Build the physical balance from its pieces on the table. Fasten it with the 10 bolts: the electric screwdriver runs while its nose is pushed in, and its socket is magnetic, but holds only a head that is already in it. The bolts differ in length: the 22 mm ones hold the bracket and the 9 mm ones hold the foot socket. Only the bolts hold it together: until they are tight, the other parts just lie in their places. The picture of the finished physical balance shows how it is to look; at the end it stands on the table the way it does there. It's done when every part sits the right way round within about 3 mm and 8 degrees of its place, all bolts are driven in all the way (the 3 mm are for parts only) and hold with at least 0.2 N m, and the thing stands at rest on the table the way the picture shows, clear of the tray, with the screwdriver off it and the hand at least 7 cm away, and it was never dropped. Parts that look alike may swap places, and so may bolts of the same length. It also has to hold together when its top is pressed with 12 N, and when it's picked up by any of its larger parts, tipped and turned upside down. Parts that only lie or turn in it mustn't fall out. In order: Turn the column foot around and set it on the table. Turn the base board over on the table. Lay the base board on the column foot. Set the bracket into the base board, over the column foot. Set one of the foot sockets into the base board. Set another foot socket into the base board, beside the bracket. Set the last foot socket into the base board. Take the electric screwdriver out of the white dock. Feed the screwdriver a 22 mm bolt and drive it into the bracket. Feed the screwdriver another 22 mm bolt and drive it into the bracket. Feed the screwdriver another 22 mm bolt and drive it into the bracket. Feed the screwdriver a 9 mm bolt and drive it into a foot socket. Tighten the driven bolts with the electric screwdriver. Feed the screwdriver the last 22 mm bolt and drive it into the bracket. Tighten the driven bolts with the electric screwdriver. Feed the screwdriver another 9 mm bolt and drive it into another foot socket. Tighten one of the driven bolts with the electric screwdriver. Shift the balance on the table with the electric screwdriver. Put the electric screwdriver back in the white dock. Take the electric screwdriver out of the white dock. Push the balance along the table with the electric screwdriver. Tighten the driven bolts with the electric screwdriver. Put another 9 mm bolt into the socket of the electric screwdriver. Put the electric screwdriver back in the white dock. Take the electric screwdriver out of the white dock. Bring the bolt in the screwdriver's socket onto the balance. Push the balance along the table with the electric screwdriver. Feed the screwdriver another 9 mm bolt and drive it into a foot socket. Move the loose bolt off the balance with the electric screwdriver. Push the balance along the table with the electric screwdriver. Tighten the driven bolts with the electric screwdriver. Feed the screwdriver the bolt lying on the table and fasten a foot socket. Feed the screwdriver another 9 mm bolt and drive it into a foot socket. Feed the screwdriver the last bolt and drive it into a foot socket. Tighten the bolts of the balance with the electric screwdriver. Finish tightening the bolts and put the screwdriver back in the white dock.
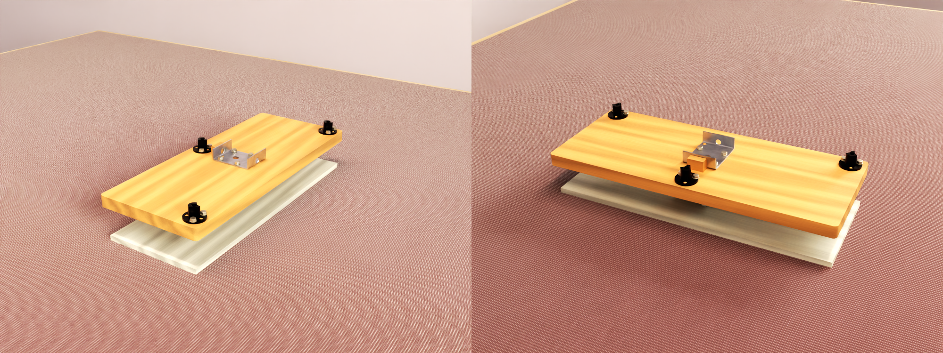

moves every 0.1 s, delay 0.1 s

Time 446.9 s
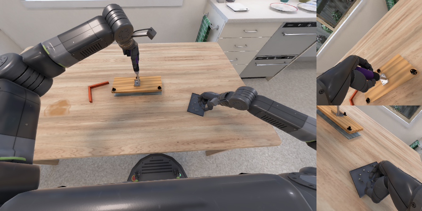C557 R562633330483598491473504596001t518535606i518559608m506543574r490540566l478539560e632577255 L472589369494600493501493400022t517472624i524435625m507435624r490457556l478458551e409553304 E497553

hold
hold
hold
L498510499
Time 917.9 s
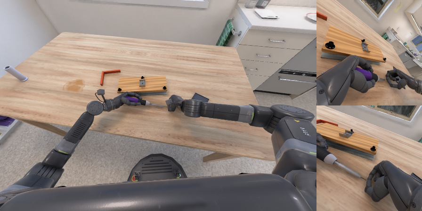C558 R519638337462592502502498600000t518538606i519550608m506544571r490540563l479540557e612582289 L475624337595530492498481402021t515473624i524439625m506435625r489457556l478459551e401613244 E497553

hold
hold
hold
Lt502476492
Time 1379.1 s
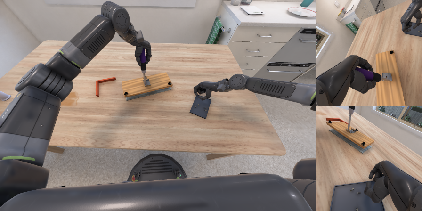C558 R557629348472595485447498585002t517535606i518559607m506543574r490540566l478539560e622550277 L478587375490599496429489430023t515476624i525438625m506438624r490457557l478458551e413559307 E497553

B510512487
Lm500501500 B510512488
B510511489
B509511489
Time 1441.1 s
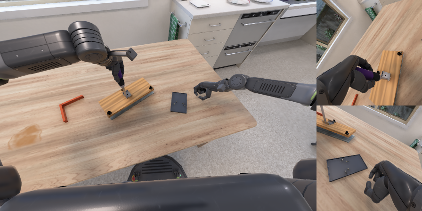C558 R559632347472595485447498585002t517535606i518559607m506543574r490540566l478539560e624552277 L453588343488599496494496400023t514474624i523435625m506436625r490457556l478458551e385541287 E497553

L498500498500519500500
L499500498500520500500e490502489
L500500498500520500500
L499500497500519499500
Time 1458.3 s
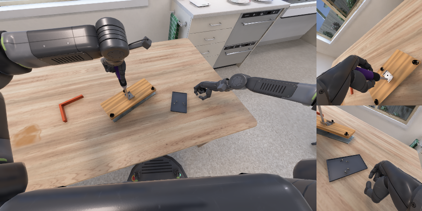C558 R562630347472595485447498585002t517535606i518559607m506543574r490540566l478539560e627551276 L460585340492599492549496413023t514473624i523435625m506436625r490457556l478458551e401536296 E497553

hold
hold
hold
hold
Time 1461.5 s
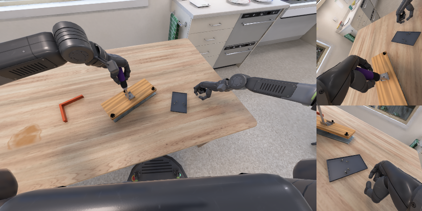C558 R562630347472595485447498585002t517535606i518559607m506543574r490540566l478539560e627551276 L461586339488599502446496416023t514473624i523435625m506436625r490457556l478458551e383542281 E497553

hold
hold
hold
hold
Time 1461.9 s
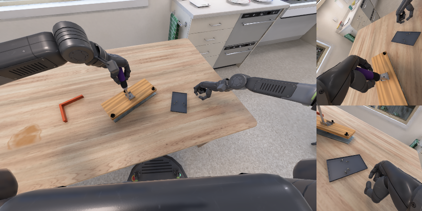C558 R562630347472595485447498585002t517535606i518559607m506543574r490540566l478539560e627551276 L461586339489599502446496416023t515473624i523435625m506436625r490457556l478458551e383542281 E497553

hold
hold
hold
hold
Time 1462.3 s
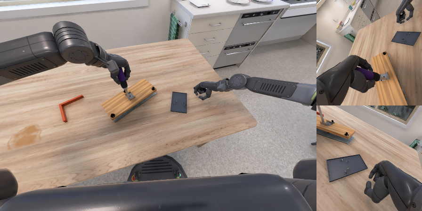C558 R562630347472595485447498585002t517535606i518559607m506543574r490540566l478539560e627551276 L461586339489599502446496416023t515473624i523435625m506436625r490457556l478458551e383542281 E497553

hold
L499499499t502480494i499511497m500506498
Lt501492498i500504499m500502499
L499499499499500500500t500501500i500499500m500499500
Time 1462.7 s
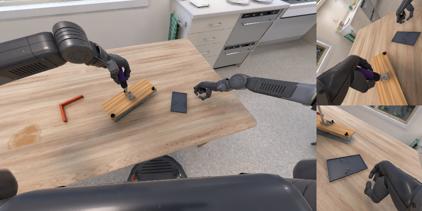C558 R562630347472595485447498585002t517535606i518559607m506543574r490540566l478539560e627551276 L461586339489599502446496416023t515474624i524435625m506435625r490457556l478458551e382542281 E497553

L500500500497500499500t500501500m500499500
L500502500494500498500t500502500i499499500m500498500
L500502500t500502500i499498500m500498500
L500502500497500500500t500503500i500497500m500497500
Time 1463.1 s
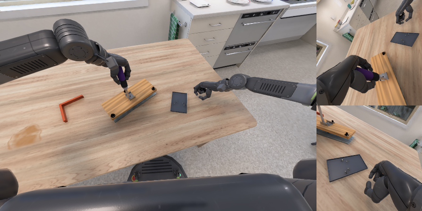C558 R562630347472595485447498585002t517535606i518559607m506543574r490540566l478539560e627551276 L461587340490600498446493416028t515476624i523433625m506433625r490457556l478458551e383542282 E497553

L500503499t500503500i500497500
L500503499i500499500
L499504499t500502500
hold
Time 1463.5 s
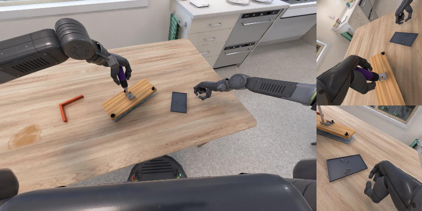C558 R562630347472595485447498585002t517535606i518559607m506543574r490540566l478539560e627551277 L461587340490599496446492416033t515479624i523430625m506430625r490457556l478458551e383542282 E497553

L499503498
hold
hold
Lt500499500
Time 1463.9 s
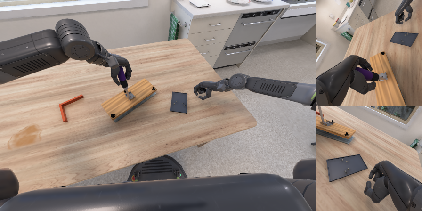C558 R562630347472595485447498585002t517535606i518559607m506543574r490540566l478539560e627551277 L461587340490599496446492416034t515480624i523431625m506430625r490457556l478458551e384543283 E497553

hold
hold
hold
Lt500499499
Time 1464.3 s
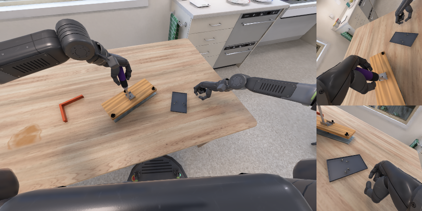C558 R562630347472595485447498585002t517535606i518559607m506543574r490540566l478539560e627551277 L461587340490599496446492416034t515479624i523431625m506430625r490457556l478458551e384543283 E497553

L499501499
Lt501497500i501501500m500501500r500503510l501503508
L499501498t501493500i500503500m500503499r500502508l501503507
Lt501488498i500505499m500506498r500501503l500501503
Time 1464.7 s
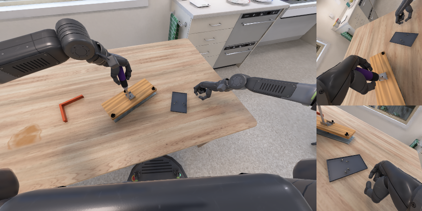C558 R562630347472595485447498585002t517535606i518559607m506543574r490540566l478539560e627551277 L461587340490599496446491416031t515477624i523431625m506431625r490460561l479460555e384543283 E497553

L498501497t501481496i499508498m500509497r500499497l500499498
Lt502479494i499510497m500511496
Lr500499497l501499498
Lt501479493i499512497m499513496r500499497l500499498
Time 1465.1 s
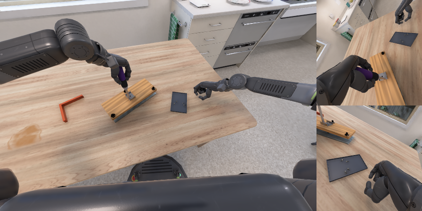C558 R562630347472595485447498585002t517535606i518559607m506543574r490540566l478539560e627551277 L461587340490599496446492417023t516472623i523434625m507433624r490459560l479460555e383543282 E497553

Ll500499498
Lr500499497l500500498
Ll500499498
hold
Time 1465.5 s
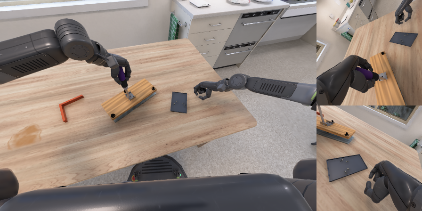C558 R562630347472595485447498585002t517535606i518559607m506543574r490540566l478539560e627551276 L461587340490599496446492417022t516472624i524435625m506434625r490457557l479459552e383543282 E497553

Le501526503
hold
Lt501478493
hold
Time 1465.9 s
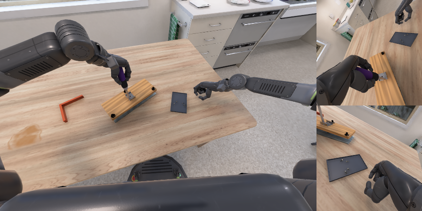C558 R559632348472595485447498585002t517535606i518559607m506543574r490540566l478539560e624552277 L458589340491599496446492416022t516472624i524435625m506434625r490457556l478458551e381551283 E497553

hold
hold
hold
hold
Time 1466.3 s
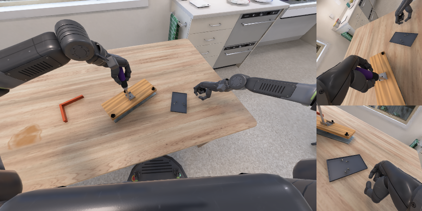C558 R559632348472595485447498585002t517535606i518559607m506543574r490540566l478539560e624552277 L458589340490599496446492416022t516472624i524435625m506434625r490457556l478458551e381551283 E497553

hold
hold
hold
hold
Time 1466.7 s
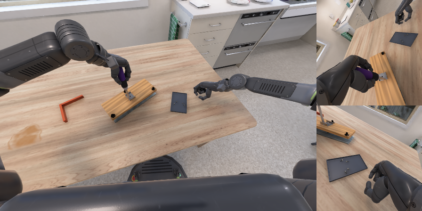C558 R559632348472595485447498585002t517535606i518559607m506543574r490540566l478539560e624552277 L458589340490599496446492416022t516472624i524435625m505434625r490457556l478458551e381551283 E497553

hold
hold
hold
hold
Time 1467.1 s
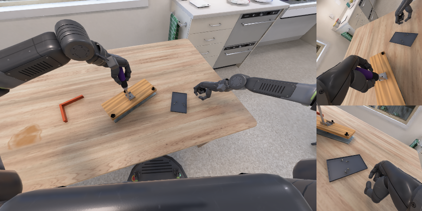C558 R559632348472595485447498585002t517535606i518559607m506543574r490540566l478539560e624552277 L458589340490599496446492416022t516472624i524435625m505434625r490457556l478458551e381551283 E497553

hold
hold
hold
hold
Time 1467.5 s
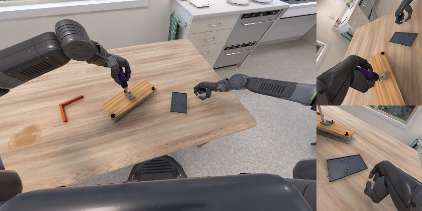C558 R559632348472595485447498585002t517535606i518559607m506543574r490540566l478539560e624552277 L458589340490599496446492416022t516472624i524435625m505434625r490457556l478458551e381551283 E497553

hold
hold
hold
hold
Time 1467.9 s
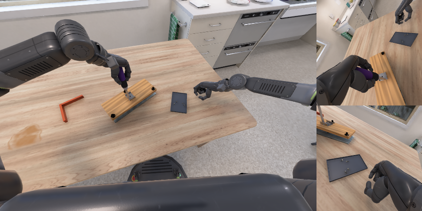C558 R559632348472595485447498585002t517535606i518559607m506543574r490540566l478539560e624552277 L458589340490599496446492416022t516472624i524435625m505434625r490457556l478458551e381551283 E497553

hold
hold
hold
hold
